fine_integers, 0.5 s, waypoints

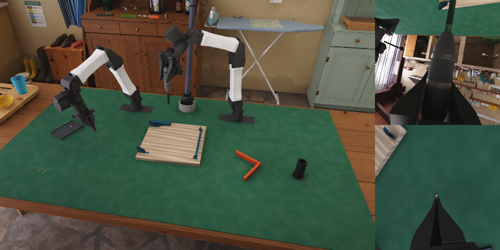R 437 -373 105, 12 34 -93, 81 -57 -11, 1. L 290 -53 328, 80 -37 -47, 42 91 0, 35. Camera 1441 267 916, -80 -15 -58, -18 98 0
43701,-37310,10466,-25499,-12898,-3928,141,28998,-5268,32752,4515,20260,-2656,3510

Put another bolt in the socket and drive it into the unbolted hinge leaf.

39888,-20364,12792,-19133,-16852,-5941,0,29005,-5261,32746,4527,20268,-2638,2518
